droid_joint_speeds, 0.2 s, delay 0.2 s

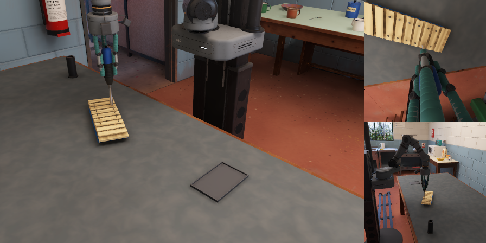R joints -40 74 25 115 -12 46 -81, 455 -82 175, 0 1 -100, 56 -83 -1, 34. Torso joints 766. Base. Camera 1081 915 612, -62 -61 -49, -71 71 1

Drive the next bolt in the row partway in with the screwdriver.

[-0.06, -0.05, 0.02, -0.04, -0.01, 0.01, 0.20, 0.84, 0.000, 0.000, 0.000, 0.00]
